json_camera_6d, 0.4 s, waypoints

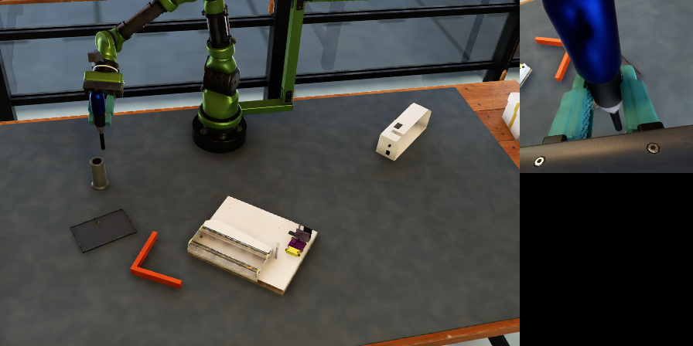R -404 -135 1574, -3 96 -29, -99 -6 -9, 30. Camera 1243, 7 -73 -68
{"arm": {"position": [-0.404, -0.135, 1.574], "rotation": [0.104, -0.285, -0.953, -0.994, -0.062, -0.090], "gripper": 0.030}}

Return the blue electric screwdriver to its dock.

{"arm": {"position": [-0.433, -0.133, 1.602], "rotation": [0.014, -0.388, -0.922, -0.992, -0.124, 0.038], "gripper": 0.020}}
